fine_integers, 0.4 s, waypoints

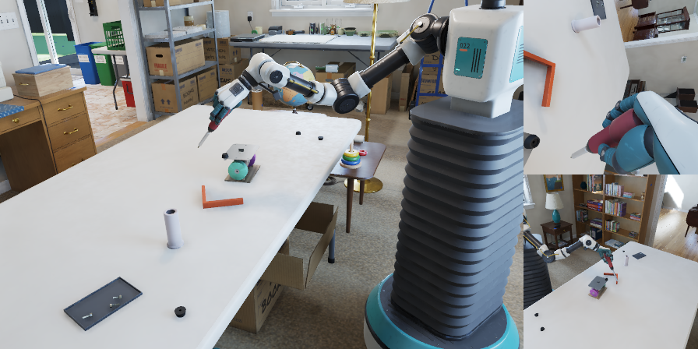R 600 -549 249, 23 -60 -77, 93 37 -1, 23, tips 15 31 123, 24 67 125, 6 70 125, -10 43 56, -22 42 51. Base. Camera 1284 648 682, -52 -74 -43, -81 59 -4
60020,-54895,24853,14167,20883,-5259,2270,1487,3051,12349,2364,6685,12515,592,6958,12504,-999,4303,5587,-2172,4168,5072,0,0,0

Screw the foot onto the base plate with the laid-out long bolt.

59632,-56095,27022,19115,18884,-4220,785,1493,4662,11845,2240,5895,12284,618,5983,12148,-1011,4324,5564,-2101,4081,5145,12,3,1
